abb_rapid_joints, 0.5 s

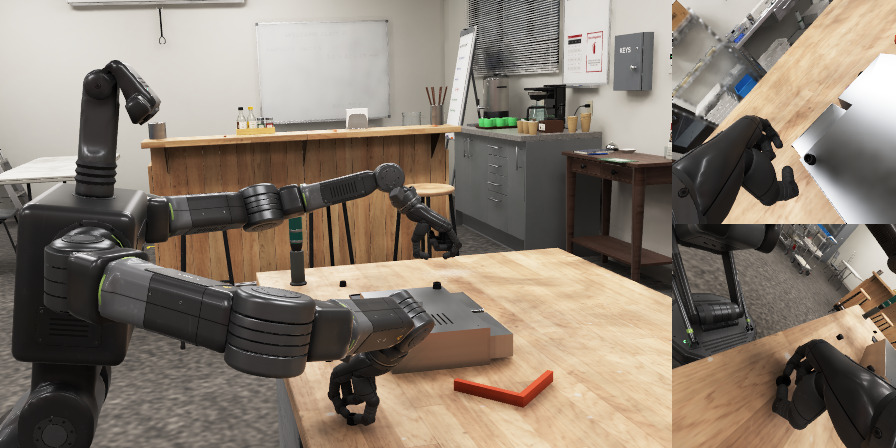R joints 93 46 -99 92 123 -69 -84, 446 -160 760, -1 0 -100, -50 87 0, 5, tips 18 32 106, 18 62 108, 6 44 63, -10 41 57, -22 41 52. L joints 94 31 -63 39 75 -65 -11, 744 327 896, 0 -1 -100, -97 25 0, 17, tips 17 -24 107, 17 -69 107, 7 -44 74, -10 -40 66, -21 -39 59. Torso joints 187. Base. Camera 242 -1257 1303, 17 97 -19, 98 -18 -4
T_ROB_R: MoveAbsJ [92.6,46.0,-99.0,92.1,123.1,-69.0,-84.4], vmax, fine, tool0;
T_ROB_R: g_MoveTo 5.3;
T_ROB_R: Set_thumb [17.6,32.5,106.1];
T_ROB_R: Set_index [17.9,61.6,107.6];
T_ROB_R: Set_middle [6.4,44.0,63.4];
T_ROB_R: Set_ring [-9.7,41.4,56.7];
T_ROB_R: Set_little [-21.7,40.8,51.5];
T_ROB_L: MoveAbsJ [93.7,30.7,-63.0,39.0,74.6,-64.8,-10.7], vmax, fine, tool0;
T_ROB_L: g_MoveTo 17.1;
T_ROB_L: Set_thumb [17.3,-24.4,106.7];
T_ROB_L: Set_index [17.0,-69.4,107.4];
T_ROB_L: Set_middle [6.6,-43.6,73.8];
T_ROB_L: Set_ring [-9.8,-40.1,66.1];
T_ROB_L: Set_little [-21.5,-39.3,59.4];
Set_torso [186.9];
Set_base [0.0,0.0,0.0];

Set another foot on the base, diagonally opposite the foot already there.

T_ROB_R: MoveAbsJ [93.4,45.9,-98.4,92.3,123.3,-69.7,-83.3], vmax, fine, tool0;
T_ROB_R: g_MoveTo 0.0;
T_ROB_R: Set_thumb [17.9,38.4,103.6];
T_ROB_R: Set_index [18.3,55.8,105.0];
T_ROB_R: Set_middle [6.4,44.4,63.0];
T_ROB_R: Set_ring [-10.4,43.4,55.8];
T_ROB_R: Set_little [-21.5,41.2,51.2];
T_ROB_L: MoveAbsJ [92.9,33.1,-63.1,44.8,74.0,-65.7,-7.3], vmax, fine, tool0;
T_ROB_L: g_MoveTo 16.6;
T_ROB_L: Set_thumb [17.3,-24.5,106.7];
T_ROB_L: Set_index [16.9,-68.8,107.3];
T_ROB_L: Set_middle [6.6,-43.7,73.4];
T_ROB_L: Set_ring [-9.9,-40.1,66.2];
T_ROB_L: Set_little [-21.3,-39.5,59.3];
Set_base [0.1,0.0,0.0];
